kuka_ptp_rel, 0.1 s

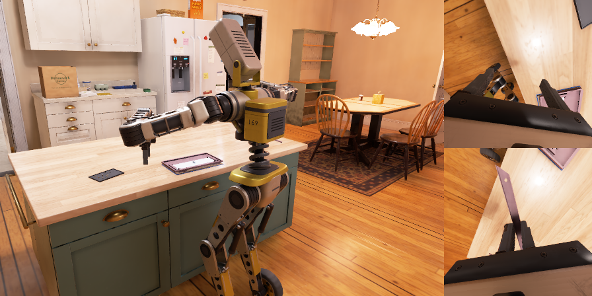R joints 79 81 -67 104 -89 102 -100, 381 -423 257, 0 0 -100, 83 55 0, 14. L joints 57 64 -63 114 -104 93 96, 392 285 141, 1 0 -100, 75 -66 1, 97. Torso joints 415. Base. Camera -759 1074 620, 63 -72 -30, -75 -66 2

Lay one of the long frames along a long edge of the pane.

R: PTP_REL {A1 0.03, A2 -0.89, A3 0.05, A4 -0.41, A5 -0.14, A6 0.04, A7 -0.23}
R: GRIP(0.0)
L: PTP_REL {A1 -0.29, A2 0.88, A3 0.14, A4 0.45, A5 0.20, A6 -0.30, A7 0.10}
SET_base({forward 0.0, left 0.0, turn_left -1.73})
